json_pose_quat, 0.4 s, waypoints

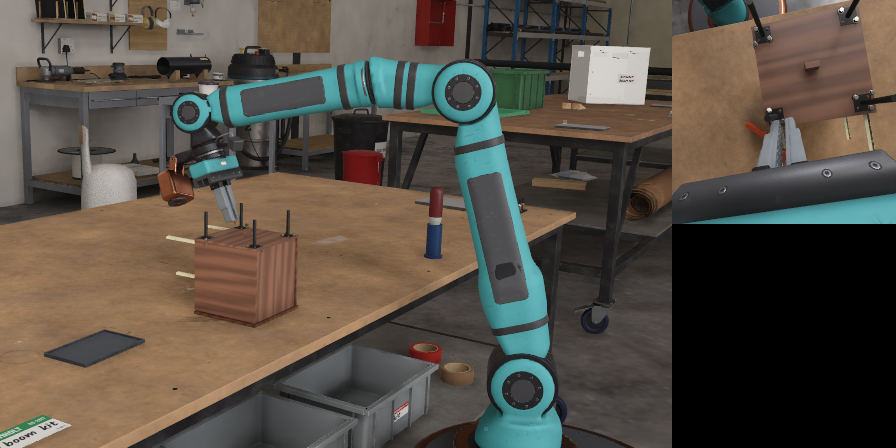R 621 252 179, -40 -3 -92, -9 100 0, 6. Base. Camera -509 1653 555, 52 -83 -21, -84 -54 3
{"arm": {"position": [0.621, 0.252, 0.179], "rotation": [0.203, 0.043, -0.978, 0.008], "gripper": 0.006}, "base": [0.000, 0.000, 0.000]}

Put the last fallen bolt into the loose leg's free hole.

{"arm": {"position": [0.622, 0.251, 0.174], "rotation": [0.204, 0.044, -0.978, 0.005], "gripper": 0.000}}
